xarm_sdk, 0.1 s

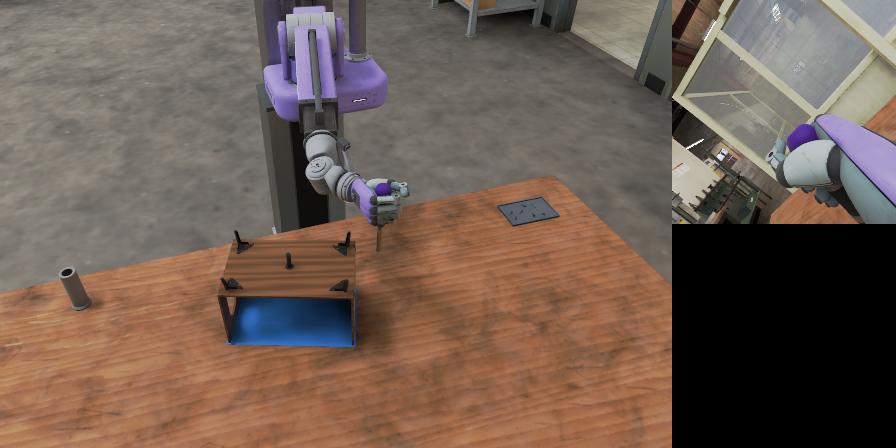R 762 19 359, 42 91 7, 90 -42 7, 0, tips 36 66 101, 19 31 73, 5 29 74, -8 26 69, -20 27 70. Base. Camera 1567 -364 1031, -74 20 -64, 29 96 -3
arm.set_servo_cartesian([761.8, 18.5, 358.7, 45.2, -84.4, -160.2])
arm.set_gripper_position(0)
arm.move_thumb(36.1, 65.5, 101.3)
arm.move_index(19.1, 31.4, 73.5)
arm.move_middle(5.4, 28.6, 73.9)
arm.move_ring(-8.3, 25.6, 69.5)
arm.move_little(-20.3, 27.2, 69.5)
base.move(0.0, 0.0, 0.0)

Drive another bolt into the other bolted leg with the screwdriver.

arm.set_servo_cartesian([781.2, -29.5, 375.8, 61.7, -80.5, -183.0])
arm.move_thumb(34.5, 70.3, 98.7)
arm.move_index(19.9, 30.5, 61.5)
arm.move_middle(5.4, 28.3, 72.9)
arm.move_ring(-8.6, 28.6, 53.5)
arm.move_little(-17.3, 27.1, 52.5)
